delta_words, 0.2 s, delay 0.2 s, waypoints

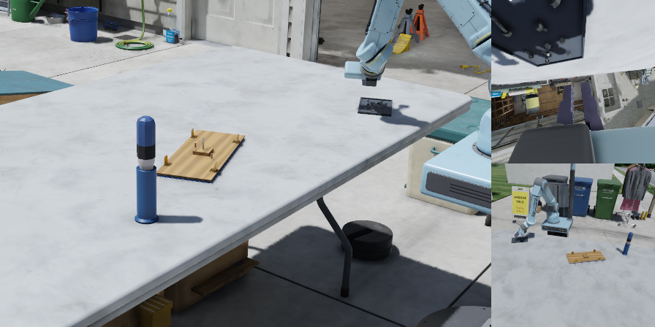R 392 610 2217, 12 66 75, -99 1 15, 12. Base. Camera 680, 1 37 93, 100 -4 0

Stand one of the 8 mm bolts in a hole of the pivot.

R right 6 down 38 near 2 tipaway 6 ccw 1 B500500500
